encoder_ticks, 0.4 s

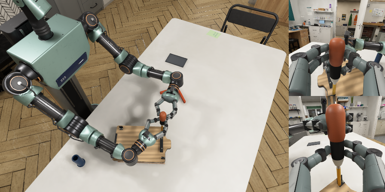R joints 37 -3 55 89 -77 1, 650 19 206, 19 98 3, 98 -19 -1, 22, tips 0 -19 143, 12 21 145, -12 21 145. L joints 39 3 60 92 -83 10, 650 33 256, 15 -99 1, -99 -15 1, 27, tips 0 22 144, 12 -22 146, -12 -22 146. Torso joints 671. Base. Camera 831 -374 1088, -32 46 -83, 86 51 -5
2469,2015,2668,3063,1169,2065,22,0,-19,143,12,21,145,-12,21,145,2496,2083,2735,3091,1105,2167,27,0,22,144,12,-22,146,-12,-22,146,671,0,0,2048

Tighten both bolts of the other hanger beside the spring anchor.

2474,2015,2641,3066,1170,2044,8,0,8,130,12,-4,134,-12,-1,137,2500,2083,2712,3092,1104,2150,12,0,-10,128,12,2,137,-12,4,134,671,0,0,2048
